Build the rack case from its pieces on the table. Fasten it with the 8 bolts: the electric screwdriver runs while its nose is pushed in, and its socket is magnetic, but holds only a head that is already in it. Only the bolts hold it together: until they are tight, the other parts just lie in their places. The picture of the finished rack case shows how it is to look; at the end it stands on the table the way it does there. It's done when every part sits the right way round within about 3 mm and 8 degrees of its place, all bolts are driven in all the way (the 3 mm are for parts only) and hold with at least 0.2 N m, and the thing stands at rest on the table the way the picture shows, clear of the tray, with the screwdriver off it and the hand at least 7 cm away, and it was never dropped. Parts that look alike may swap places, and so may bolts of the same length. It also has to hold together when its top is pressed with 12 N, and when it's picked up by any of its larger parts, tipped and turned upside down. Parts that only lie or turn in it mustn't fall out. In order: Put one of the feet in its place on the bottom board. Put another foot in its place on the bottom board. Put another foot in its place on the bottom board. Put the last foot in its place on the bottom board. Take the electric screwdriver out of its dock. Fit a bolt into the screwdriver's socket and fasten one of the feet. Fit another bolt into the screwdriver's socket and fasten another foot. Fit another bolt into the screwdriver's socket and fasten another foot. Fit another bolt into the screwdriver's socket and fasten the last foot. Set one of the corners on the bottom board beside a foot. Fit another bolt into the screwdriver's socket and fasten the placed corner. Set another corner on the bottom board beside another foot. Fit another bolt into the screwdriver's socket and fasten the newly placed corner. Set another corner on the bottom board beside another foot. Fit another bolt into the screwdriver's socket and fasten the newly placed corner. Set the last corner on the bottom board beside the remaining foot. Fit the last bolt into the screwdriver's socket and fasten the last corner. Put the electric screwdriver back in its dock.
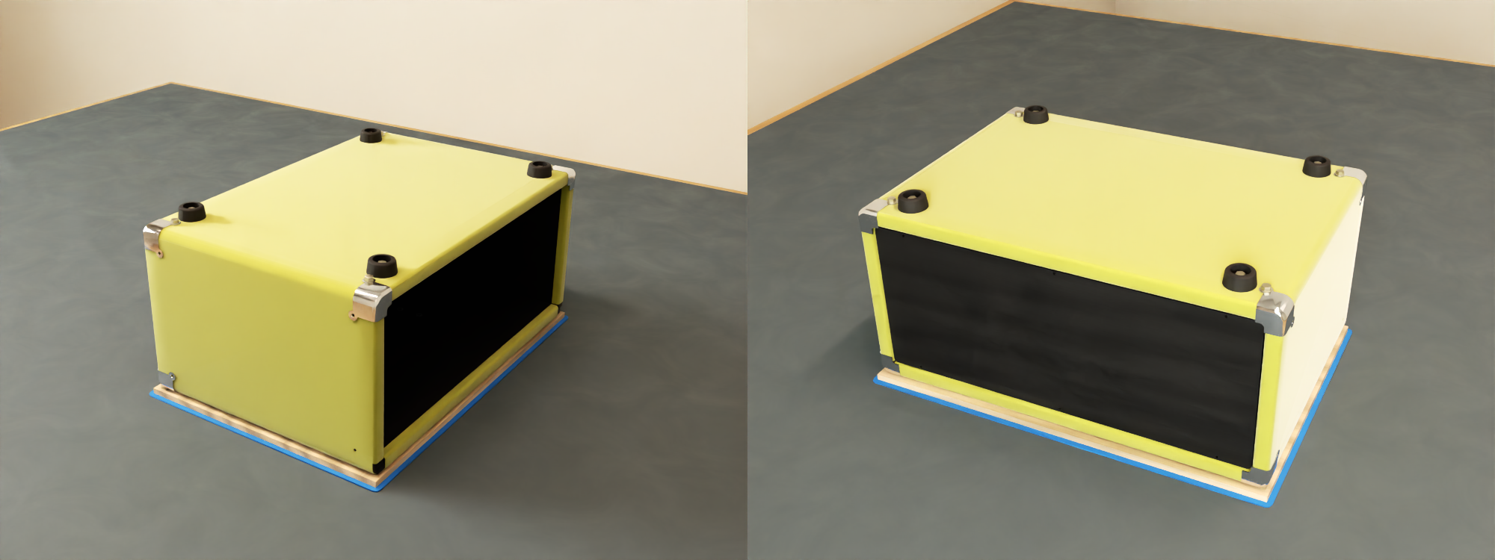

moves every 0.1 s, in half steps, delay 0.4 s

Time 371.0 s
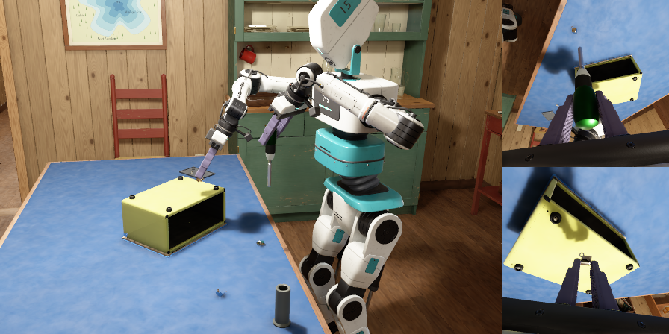C520 R455660668455588486491480402018e498593750 L512622636460584537432501426038e602595578

R482506569474556476500
R484508568474556474500
R483508566476556475500
R483506562478556475500
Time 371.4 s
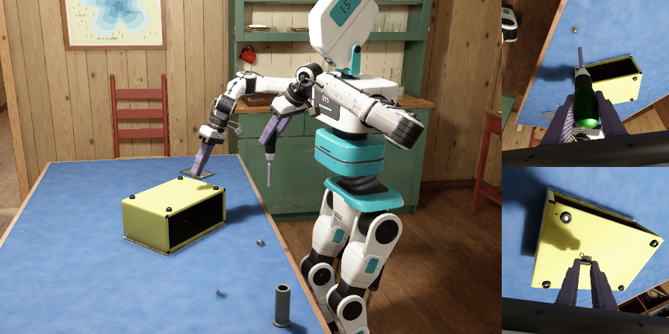C520 R451662683463591482453465419018e495596766 L512622636460584537432501426038e602594578

R484508559480556474500e506508543
R483510557482556473500
R484512555484556474500
R485514550486558473500
